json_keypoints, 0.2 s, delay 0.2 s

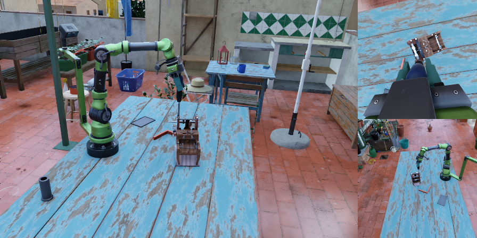R 364 -198 365, 26 -26 -93, -71 -71 0, 39. Camera -461 -1364 811, 53 75 -40, 83 -56 4
{"arm": {"points": [333.1, -166.2, 476.3, 385.0, -177.0, 364.7, 343.5, -218.6, 364.9]}}

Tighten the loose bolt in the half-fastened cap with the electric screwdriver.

{"arm": {"points": [333.5, -166.2, 470.3, 372.0, -190.4, 358.8, 357.7, -204.7, 358.8]}}
